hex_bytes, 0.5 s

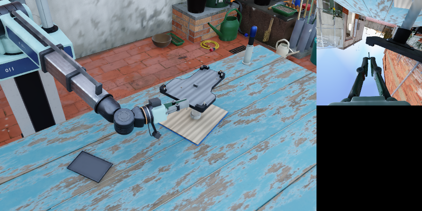R 94 646 773, 91 -2 40, -38 30 88, 6. Base. Camera 878, 0 65 76, 100 0 0

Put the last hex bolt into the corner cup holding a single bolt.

7927DD9DE84069FAC5FFF800800800
